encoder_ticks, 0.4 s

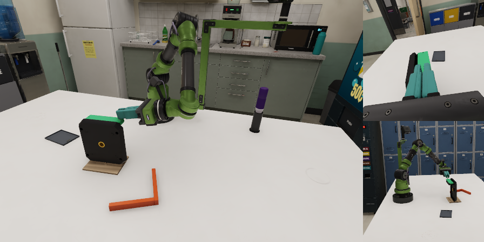R joints -53 38 -25 104 -86 108 -76, 372 22 189, 9 -98 -20, -100 -9 0, 5. Camera 877 353 468, -86 -22 -47, -26 96 3
1444,2483,1764,3235,1068,3272,1185,5

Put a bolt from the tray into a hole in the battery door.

1445,2485,1765,3235,1070,3270,1191,5
